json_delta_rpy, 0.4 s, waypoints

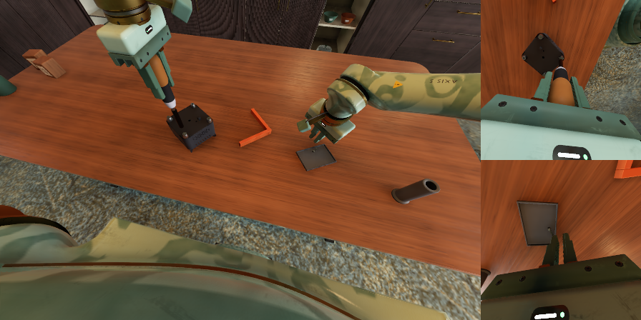R 549 -140 71, 22 -4 -98, 64 76 11, 10. L 445 257 255, 0 0 -100, -100 0 0, 34. Base. Head 14 60. Camera 182 16 480, 48 12 -87, 24 -97 0

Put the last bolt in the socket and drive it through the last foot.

{"right": {"position": {"x": 4.4, "y": -30.0, "z": -2.8}, "rotation": {"roll": -7.2, "pitch": 1.1, "yaw": 4.1}}, "left": {"position": {"x": -0.2, "y": 0.0, "z": 0.7}, "grip": 0.00}}
